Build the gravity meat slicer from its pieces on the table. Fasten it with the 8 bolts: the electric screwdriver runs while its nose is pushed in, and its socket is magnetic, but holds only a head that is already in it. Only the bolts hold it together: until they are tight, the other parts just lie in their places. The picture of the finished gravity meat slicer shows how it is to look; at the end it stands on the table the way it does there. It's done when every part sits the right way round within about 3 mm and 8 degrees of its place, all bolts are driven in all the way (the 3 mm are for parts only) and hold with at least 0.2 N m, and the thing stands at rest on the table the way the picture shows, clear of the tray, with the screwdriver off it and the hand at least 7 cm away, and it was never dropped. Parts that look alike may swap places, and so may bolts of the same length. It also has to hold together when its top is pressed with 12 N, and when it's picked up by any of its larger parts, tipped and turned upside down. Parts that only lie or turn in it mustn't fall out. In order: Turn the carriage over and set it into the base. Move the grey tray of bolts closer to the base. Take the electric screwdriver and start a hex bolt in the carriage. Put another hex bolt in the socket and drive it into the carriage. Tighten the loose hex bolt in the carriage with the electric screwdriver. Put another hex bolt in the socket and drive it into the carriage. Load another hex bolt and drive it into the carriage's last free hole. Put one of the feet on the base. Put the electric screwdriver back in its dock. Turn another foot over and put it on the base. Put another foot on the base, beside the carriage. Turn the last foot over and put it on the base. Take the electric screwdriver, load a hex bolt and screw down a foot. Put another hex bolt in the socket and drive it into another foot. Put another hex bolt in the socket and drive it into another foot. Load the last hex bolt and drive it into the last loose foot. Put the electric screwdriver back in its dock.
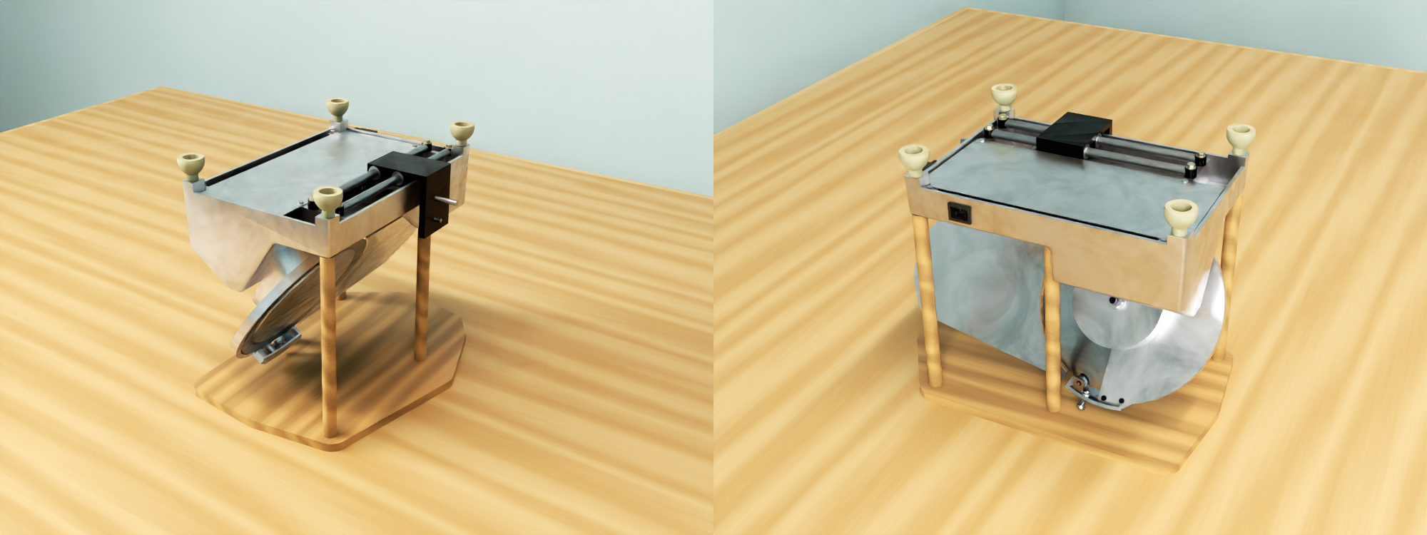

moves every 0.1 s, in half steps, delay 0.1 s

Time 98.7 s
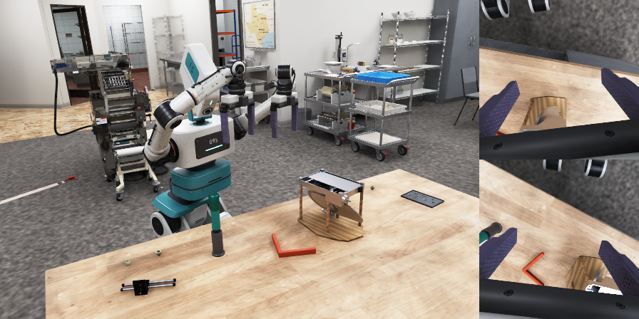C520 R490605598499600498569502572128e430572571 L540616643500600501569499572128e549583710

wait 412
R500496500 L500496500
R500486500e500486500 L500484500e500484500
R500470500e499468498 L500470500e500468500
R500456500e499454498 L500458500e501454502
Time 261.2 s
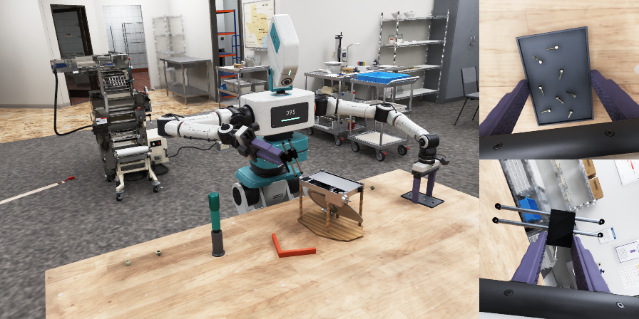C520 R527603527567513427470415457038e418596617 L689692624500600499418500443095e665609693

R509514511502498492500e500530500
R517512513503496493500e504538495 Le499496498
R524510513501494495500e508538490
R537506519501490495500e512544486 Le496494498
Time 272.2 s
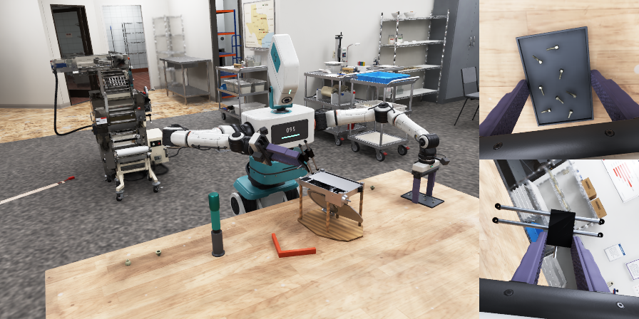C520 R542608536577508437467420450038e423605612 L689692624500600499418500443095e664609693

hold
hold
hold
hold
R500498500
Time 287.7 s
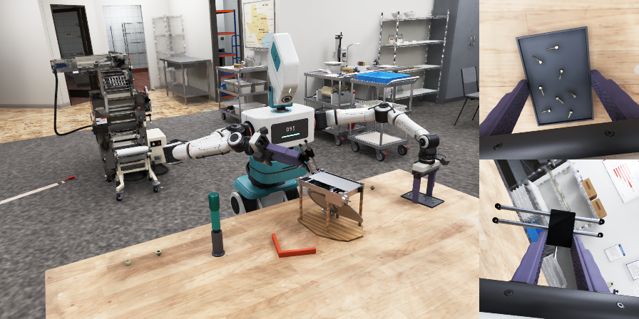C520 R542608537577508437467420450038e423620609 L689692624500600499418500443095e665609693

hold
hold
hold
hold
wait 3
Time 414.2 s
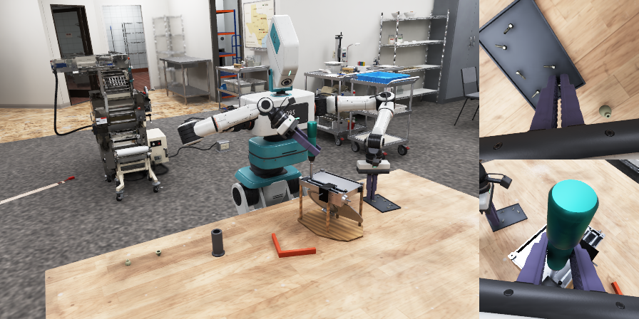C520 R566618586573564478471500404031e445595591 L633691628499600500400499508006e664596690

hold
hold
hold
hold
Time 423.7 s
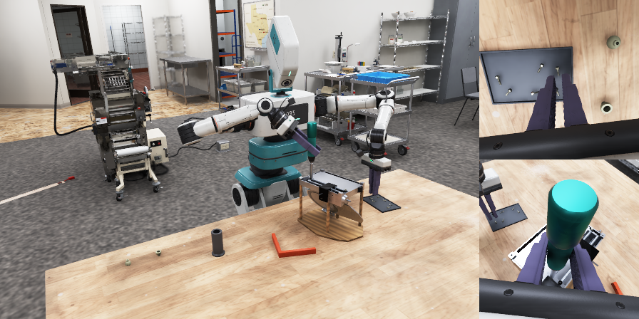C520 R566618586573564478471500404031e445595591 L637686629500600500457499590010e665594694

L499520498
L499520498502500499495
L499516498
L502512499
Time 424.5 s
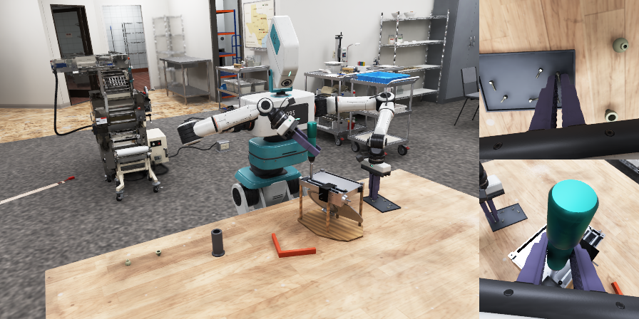C520 R566618586573564478471500404031e445595591 L637691629499600501456499590007e665597693

L500502500502500499493
hold
L500502500500500500500
hold
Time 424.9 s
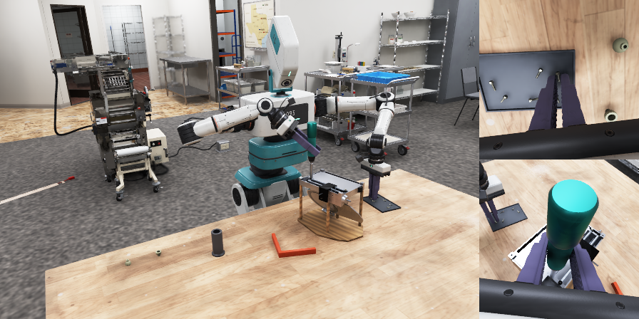C520 R566618586573564478471500404031e445595591 L637691629500600501456499590007e665597692

hold
hold
hold
hold
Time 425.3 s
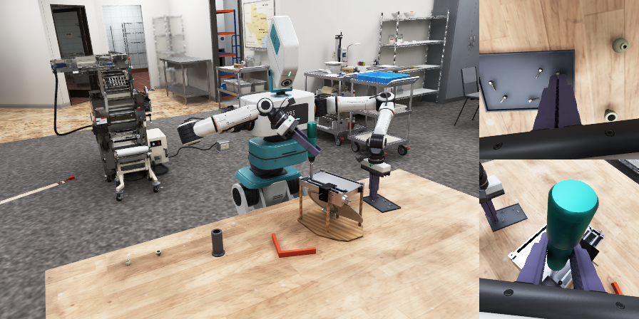C520 R566618586573564478471500404031e445595591 L637691629499600501456499590001e665597693

hold
hold
hold
hold
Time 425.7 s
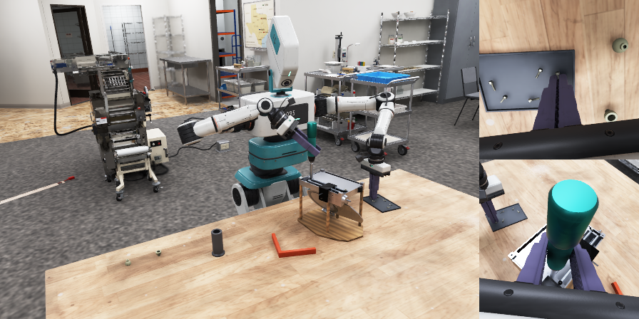C520 R566618586573564478471500404031e445595591 L637691629499600501456499590001e665597693

hold
hold
hold
hold
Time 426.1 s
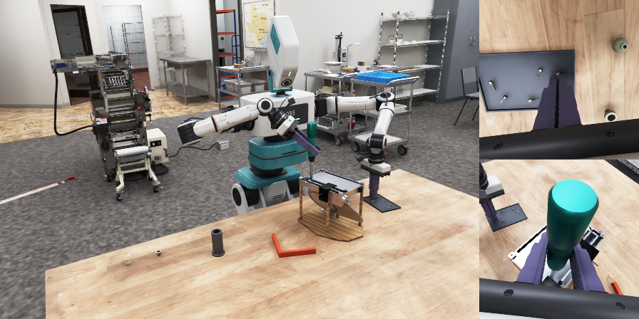C520 R566618586573564478471500404031e445595591 L637691629499600501456499590001e665597693

hold
hold
hold
hold
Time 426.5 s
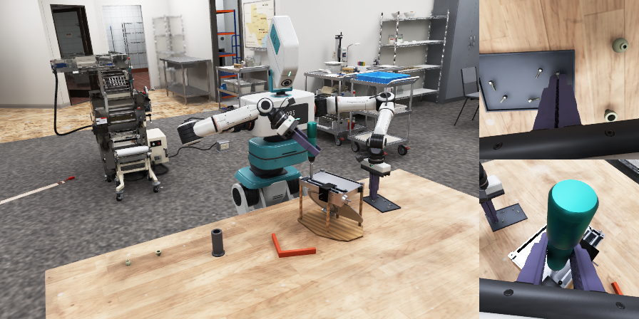C520 R566618586573564478471500404031e445595591 L637691629499600501456499590001e665597693

hold
hold
hold
hold
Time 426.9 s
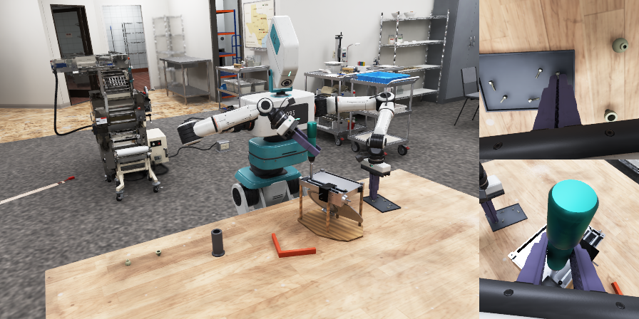C520 R566618586573564478471500404031e445595591 L637691629499600501456499590001e665597693

hold
hold
hold
hold
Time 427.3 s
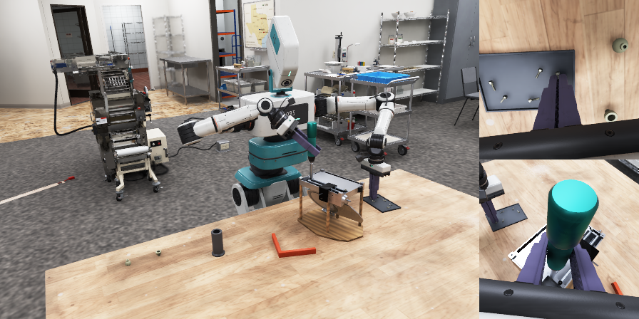C520 R566618586573564478471500404031e445595591 L637691629499600501456499590001e665597693

hold
hold
hold
hold
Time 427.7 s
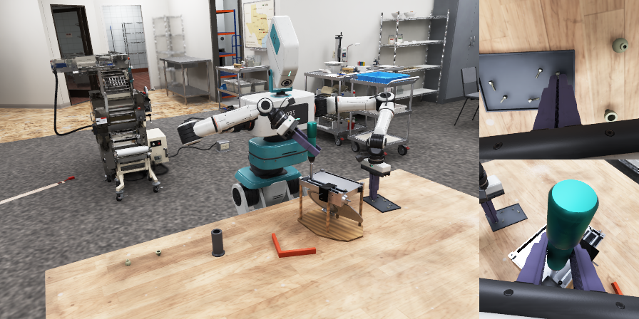C520 R566618586573564478471500404031e445595591 L637691629499600501456499590001e665597693

hold
hold
hold
hold
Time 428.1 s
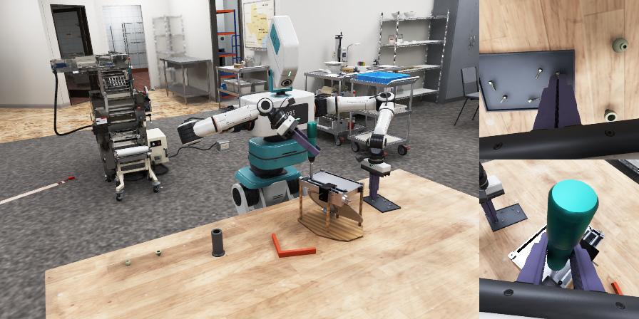C520 R566618586573564478471500404031e445595591 L637691629499600501456499590001e665597693

hold
hold
hold
hold
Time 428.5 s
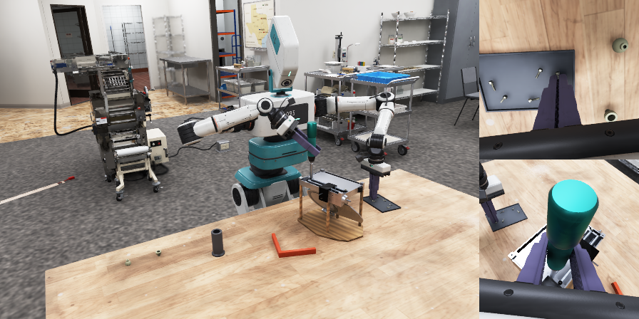C520 R566618586573564478471500404031e445595591 L637691629499600501456499590001e665597693

hold
hold
hold
hold
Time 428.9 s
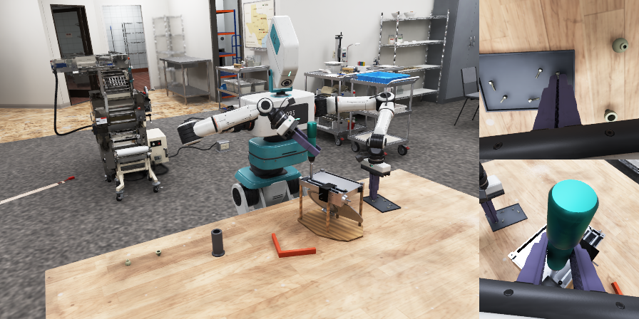C520 R566618586573564478471500404031e445595591 L637691629499600501456499590001e665597693

hold
hold
hold
hold
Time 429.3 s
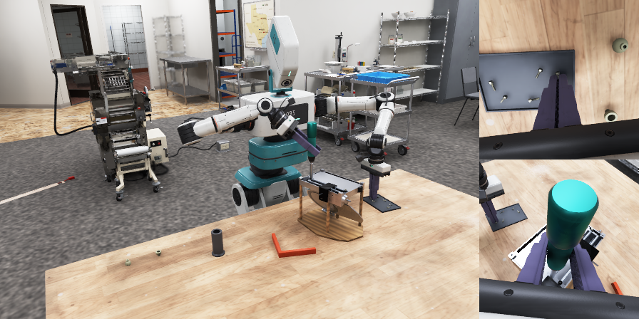C520 R566618586573564478471500404031e445595591 L637691629499600501456499590001e665597693

hold
hold
hold
hold
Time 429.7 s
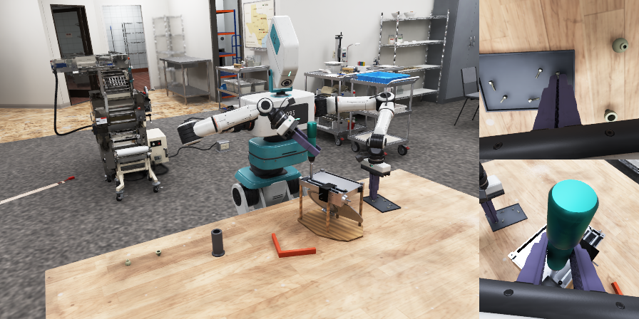C520 R566618586573564478471500404031e445595591 L637691629499600501456499590001e665597693

hold
hold
hold
hold
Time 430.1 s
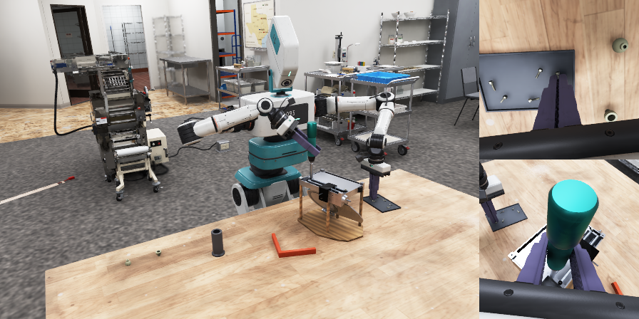C520 R566618586573564478471500404031e445595591 L637691629499600501456499590001e665597693

hold
hold
hold
hold
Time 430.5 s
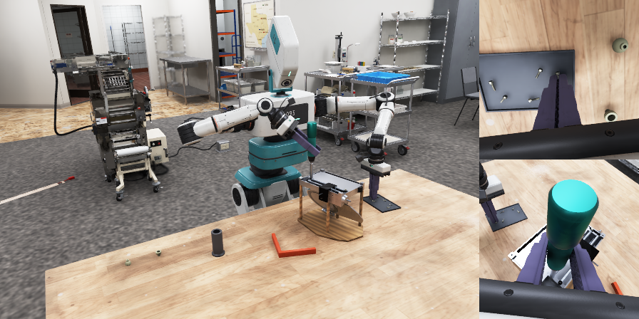C520 R566618586573564478471500404031e445595591 L637691629499600501456499590001e665597693

hold
hold
hold
hold
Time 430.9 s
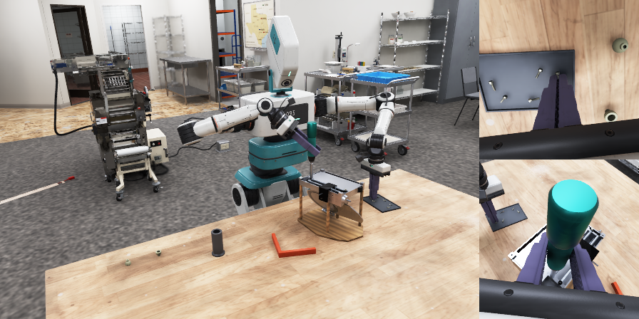C520 R566618586573564478471500404031e445595591 L637691629499600501456499590001e665597693

hold
hold
hold
hold
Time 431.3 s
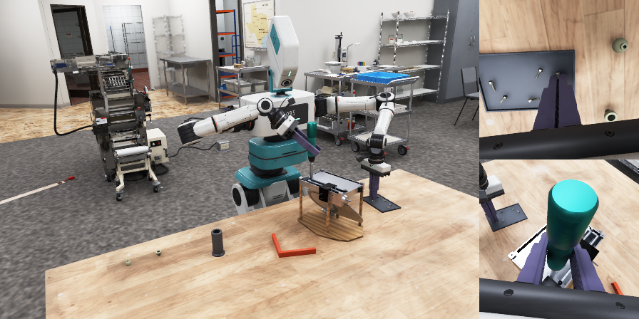C520 R566618586573564478471500404031e445595591 L637691629499600501456499590001e665597693

hold
hold
hold
hold
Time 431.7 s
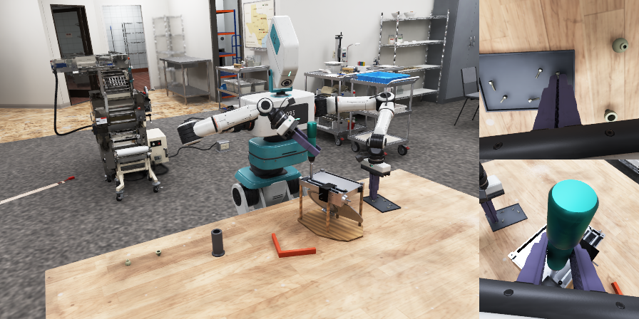C520 R566618586573564478471500404031e445595591 L637691629499600501456499590001e665597693

hold
hold
hold
hold
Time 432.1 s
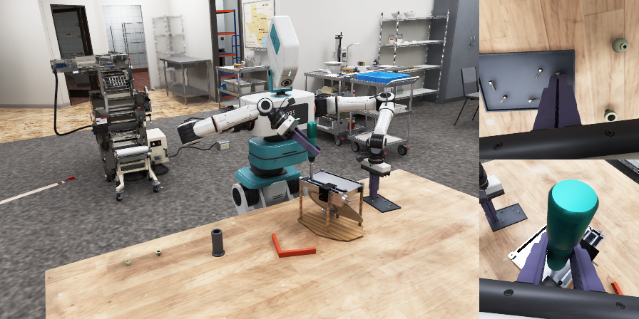C520 R566618586573564478471500404031e445595591 L637691629499600501456499590001e665597693

hold
hold
hold
hold
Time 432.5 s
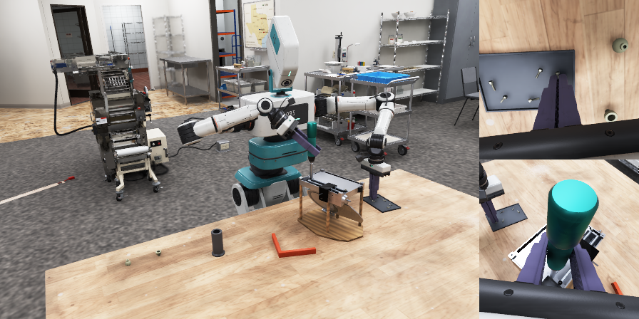C520 R566618586573564478471500404031e445595591 L637691629499600501456499590001e665597693

hold
hold
hold
hold
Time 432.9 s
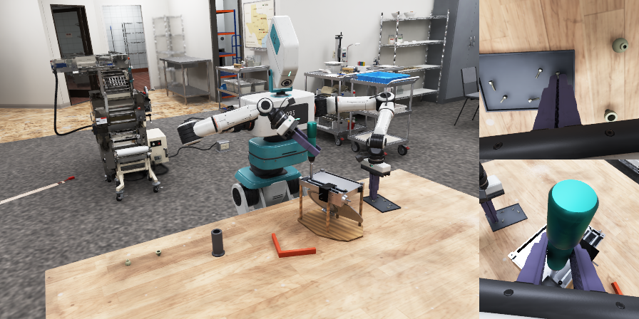C520 R566618586573564478471500404031e445595591 L637691629499600501456499590001e665597693

hold
hold
hold
hold
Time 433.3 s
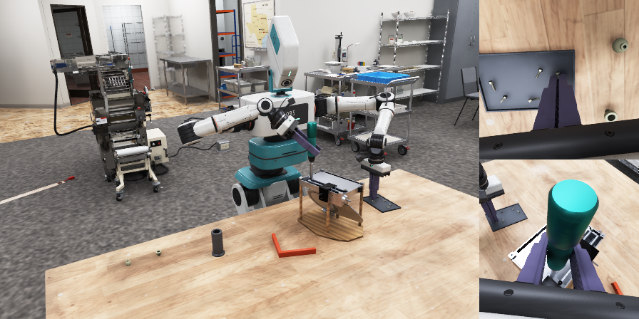C520 R566618586573564478471500404031e445595591 L637691629499600501456499590001e665597693

hold
hold
hold
hold
